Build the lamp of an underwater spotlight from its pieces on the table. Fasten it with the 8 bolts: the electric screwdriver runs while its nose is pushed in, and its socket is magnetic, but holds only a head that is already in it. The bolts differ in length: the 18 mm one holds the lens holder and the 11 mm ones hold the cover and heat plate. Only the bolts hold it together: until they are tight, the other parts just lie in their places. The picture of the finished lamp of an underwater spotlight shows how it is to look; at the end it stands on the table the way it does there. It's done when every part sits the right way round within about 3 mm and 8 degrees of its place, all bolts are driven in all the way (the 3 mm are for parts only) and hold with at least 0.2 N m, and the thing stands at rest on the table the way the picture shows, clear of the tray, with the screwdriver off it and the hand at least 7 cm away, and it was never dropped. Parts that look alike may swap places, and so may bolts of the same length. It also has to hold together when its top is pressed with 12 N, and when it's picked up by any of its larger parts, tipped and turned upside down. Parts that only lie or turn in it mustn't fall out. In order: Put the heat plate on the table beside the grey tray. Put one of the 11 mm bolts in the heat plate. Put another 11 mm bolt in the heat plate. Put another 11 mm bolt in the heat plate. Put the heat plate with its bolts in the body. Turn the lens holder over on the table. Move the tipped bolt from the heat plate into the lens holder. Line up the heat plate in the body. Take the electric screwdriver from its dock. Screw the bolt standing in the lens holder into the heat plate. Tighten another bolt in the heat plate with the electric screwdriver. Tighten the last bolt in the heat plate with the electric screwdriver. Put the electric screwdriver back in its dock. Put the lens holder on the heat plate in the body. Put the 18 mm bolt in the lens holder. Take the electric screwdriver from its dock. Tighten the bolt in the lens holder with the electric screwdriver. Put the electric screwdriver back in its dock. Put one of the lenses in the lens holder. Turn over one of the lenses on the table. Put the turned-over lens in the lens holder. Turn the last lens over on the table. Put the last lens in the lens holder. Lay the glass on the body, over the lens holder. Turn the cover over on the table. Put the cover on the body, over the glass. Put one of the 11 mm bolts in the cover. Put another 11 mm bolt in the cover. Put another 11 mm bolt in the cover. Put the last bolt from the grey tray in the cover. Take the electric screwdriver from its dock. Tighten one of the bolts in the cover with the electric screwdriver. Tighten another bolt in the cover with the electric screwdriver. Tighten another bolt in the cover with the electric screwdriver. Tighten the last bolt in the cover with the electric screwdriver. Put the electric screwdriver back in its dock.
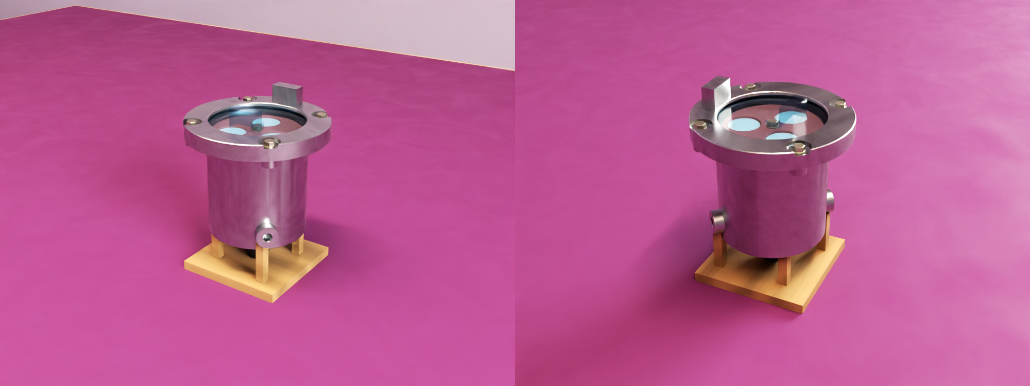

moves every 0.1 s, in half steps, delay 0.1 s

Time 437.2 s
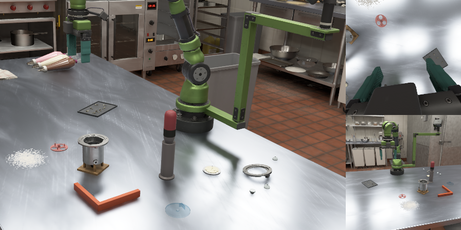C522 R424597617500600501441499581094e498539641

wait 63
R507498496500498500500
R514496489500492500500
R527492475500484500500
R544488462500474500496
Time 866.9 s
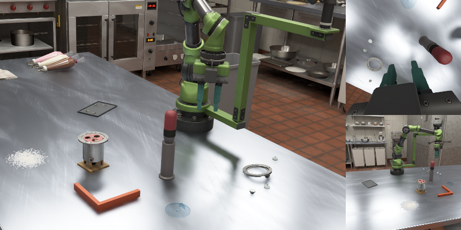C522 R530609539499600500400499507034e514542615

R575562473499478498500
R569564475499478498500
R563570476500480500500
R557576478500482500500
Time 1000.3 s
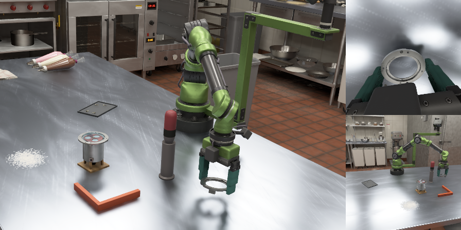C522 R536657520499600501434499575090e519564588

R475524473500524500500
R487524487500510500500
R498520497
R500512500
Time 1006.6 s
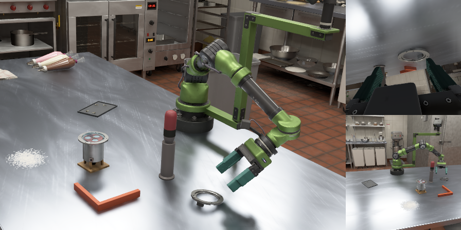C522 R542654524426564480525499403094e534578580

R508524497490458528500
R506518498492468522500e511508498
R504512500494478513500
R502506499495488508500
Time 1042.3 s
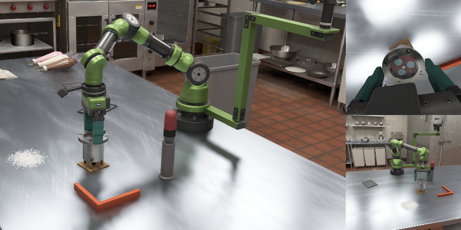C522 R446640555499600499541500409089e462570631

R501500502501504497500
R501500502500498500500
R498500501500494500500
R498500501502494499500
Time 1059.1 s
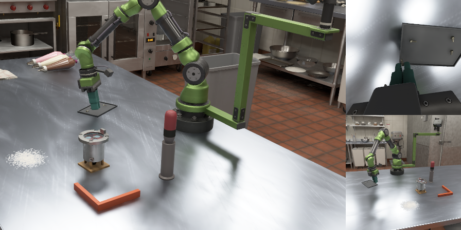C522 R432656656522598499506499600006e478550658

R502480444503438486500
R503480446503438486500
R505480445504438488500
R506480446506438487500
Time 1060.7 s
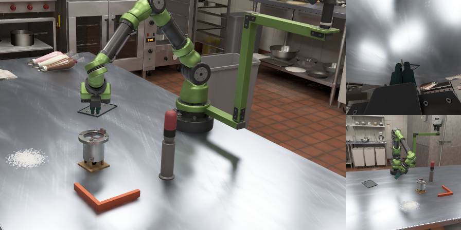C522 R440640607482580557404499471006e485549626

R522484445512438507500
R524484444512438507500
R525484443510438508500
R528486444508438509500
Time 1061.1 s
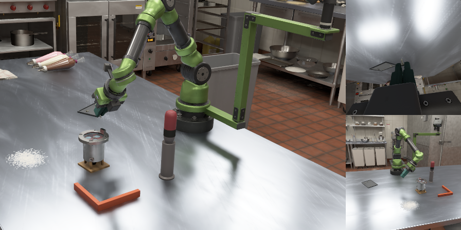C522 R444637597455574551425499434006e491546624

R529490446506438510500
R533492443506438513500e528486506
R535492444504438514500
R538492445503438512500
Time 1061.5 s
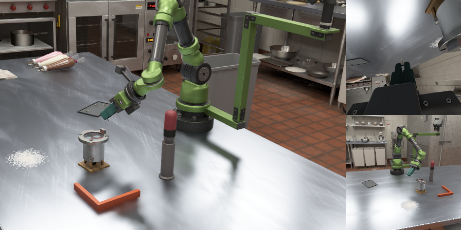C522 R451635584430567526464499407006e499543624

R543490444500438512500
R544492446499438513500
R542494451499444513500
R540496458499450510500
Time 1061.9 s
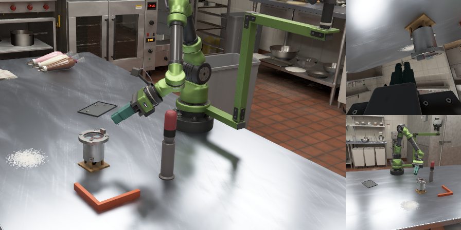C522 R461633570419558486517499401006e507539627

R530498469498464508500
R519498481499476506500
hold
R502500499500496500500
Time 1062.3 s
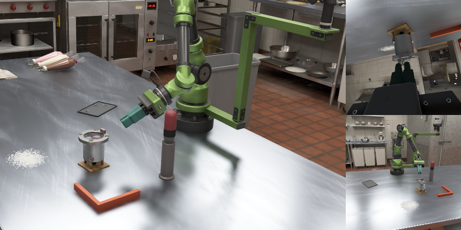C522 R467632565422553467540500408006e509538628

R500500500
hold
hold
hold
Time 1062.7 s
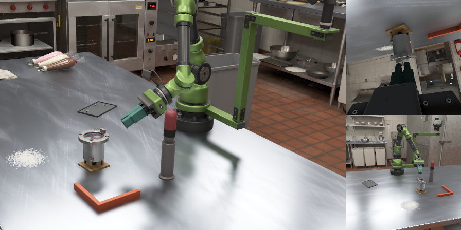C522 R467632564423553465541500409006e509538629

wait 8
R494500494
R474500481
R455498467
R444496457
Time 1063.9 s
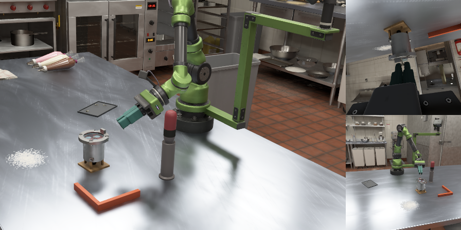C522 R463632561423553465541500409006e508539628

R445500459
R465514475
R484522489498500501500
R496516498
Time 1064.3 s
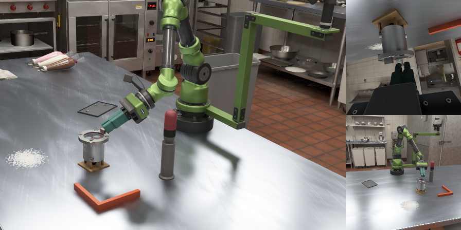C522 R454634554423553465541500409006e501542623

R500508500
R500504500
R499502498
R498500501
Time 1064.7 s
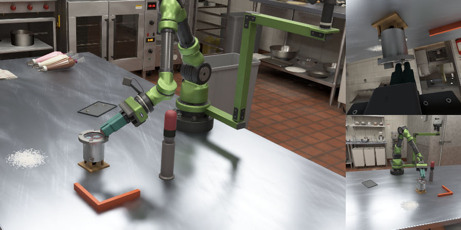C522 R453636554423553465541500409006e499544621

R497500502
hold
R499500498
R501500497498500504500
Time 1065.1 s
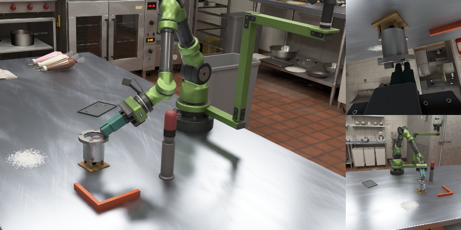C522 R453636554423553465541500409006e499544621

R503500498497500509500
R503498501494500513500e493510485
R504498502494500516500
R502500503494500516500
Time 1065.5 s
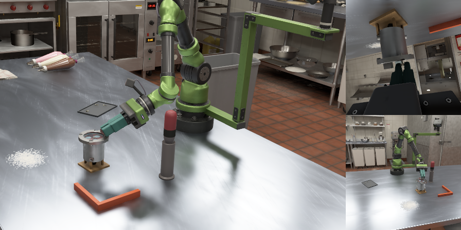C522 R453635554418544463541500409006e498545618

R501500502493500514500
R501500502494500513500
R503502501494500513500
R501502502494500513500
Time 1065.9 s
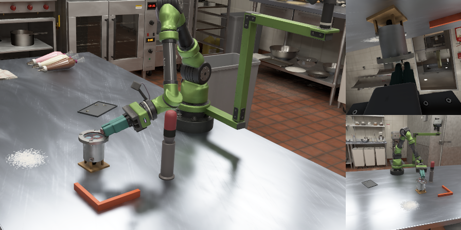C522 R454635554415534461541500409006e498547615

R501500502495502515500
R501500502495502515500
R501500502494500513500
R501500502494500513500
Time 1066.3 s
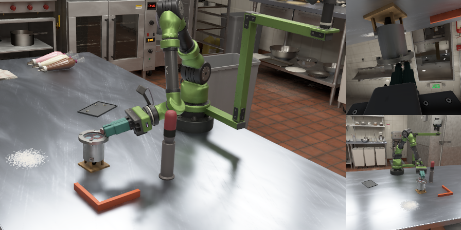C522 R454635555411523460541500409006e498551609

R501500502494500513500
R503500501495500510500
R503500501497500509500
hold
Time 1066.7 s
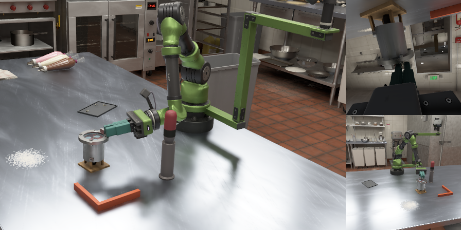C522 R455635555410514459541500409006e499554604

hold
hold
hold
hold
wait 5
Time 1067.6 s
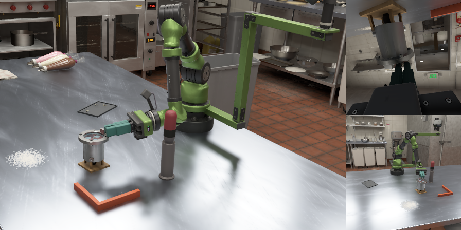C522 R455635555410512459541500409006e500555602

hold
hold
hold
hold
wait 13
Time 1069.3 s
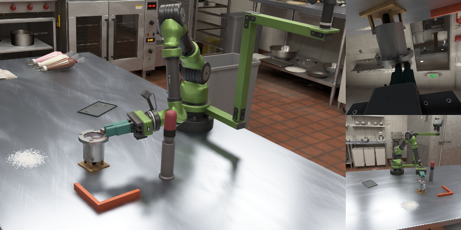C522 R455635555410512459541500409006e500555602

hold
hold
hold
hold
hold
R500500500500500500514
R500500500500500500505
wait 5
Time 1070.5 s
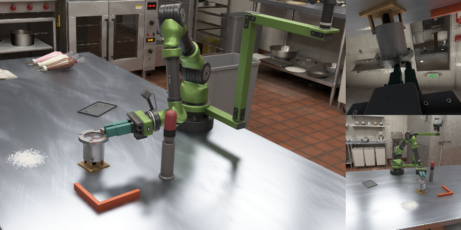C522 R455635555410512459541500409011e500555602

R500494500e513494501
R499486503500502500500
R499472503501504497500e523474521
R498462508501510494500
